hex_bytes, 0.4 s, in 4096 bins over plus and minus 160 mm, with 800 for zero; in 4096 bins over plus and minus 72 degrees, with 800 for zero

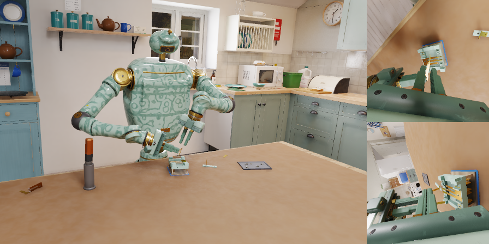R -14 435 1272, 93 35 10, -35 94 -6, 0. L 18 408 1312, -35 94 -5, 89 32 -32, 13. Base. Camera 549, 1 23 97, 100 -4 0

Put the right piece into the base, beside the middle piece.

800800800800800800FFF7FA80982E7FF7FC7F2E1A800800800
